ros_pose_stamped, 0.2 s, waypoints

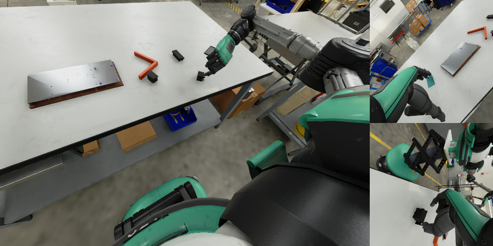R 522 -402 59, 37 45 -81, -77 64 0, 29, tips 15 16 124, 15 77 125, 6 43 74, -10 41 66, -22 39 59. L 501 330 285, 0 0 -100, -97 26 0, 96, tips 15 12 123, 21 -106 124, 4 -106 125, -13 -107 122, -28 -104 102. Base. Head -30 47. Camera 177 -40 401, 37 -34 -86, -49 -86 13
right_pose: {position: {x: 0.5216, y: -0.4023, z: 0.0593}, orientation: {x: -0.405, y: 0.861, z: 0.130, w: 0.279}}
right_gripper: {position: 0.0291}
right_thumb: {thumb_x: 0.0147, thumb_y: 0.0162, thumb_z: 0.1240}
right_index: {index_x: 0.0152, index_y: 0.0773, index_z: 0.1250}
right_middle: {middle_x: 0.0064, middle_y: 0.0434, middle_z: 0.0742}
right_ring: {ring_x: -0.0104, ring_y: 0.0406, ring_z: 0.0659}
right_little: {little_x: -0.0216, little_y: 0.0390, little_z: 0.0592}
left_pose: {position: {x: 0.5012, y: 0.3299, z: 0.2854}, orientation: {x: -0.608, y: 0.794, z: -0.002, w: 0.001}}
left_gripper: {position: 0.0960}
left_thumb: {thumb_x: 0.0150, thumb_y: 0.0120, thumb_z: 0.1231}
left_index: {index_x: 0.0211, index_y: -0.1057, index_z: 0.1242}
left_middle: {middle_x: 0.0040, middle_y: -0.1062, middle_z: 0.1253}
left_ring: {ring_x: -0.0125, ring_y: -0.1069, ring_z: 0.1216}
left_little: {little_x: -0.0281, little_y: -0.1044, little_z: 0.1022}
base: {forward: 0.0000, left: 0.0000, turn_left: 0.000}
head: {pan: -0.528, tilt: 0.824}

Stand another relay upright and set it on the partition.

right_pose: {position: {x: 0.5230, y: -0.4001, z: 0.0529}, orientation: {x: -0.405, y: 0.861, z: 0.130, w: 0.279}}
right_gripper: {position: 0.0275}
right_thumb: {thumb_x: 0.0148, thumb_y: 0.0187, thumb_z: 0.1240}
right_index: {index_x: 0.0152, index_y: 0.0748, index_z: 0.1250}
right_middle: {middle_x: 0.0064, middle_y: 0.0434, middle_z: 0.0743}
right_ring: {ring_x: -0.0104, ring_y: 0.0406, ring_z: 0.0660}
right_little: {little_x: -0.0208, little_y: 0.0397, little_z: 0.0595}
left_pose: {position: {x: 0.5012, y: 0.3299, z: 0.2851}, orientation: {x: -0.608, y: 0.794, z: -0.002, w: 0.001}}
base: {forward: 0.0000, left: -0.0002, turn_left: 0.000}
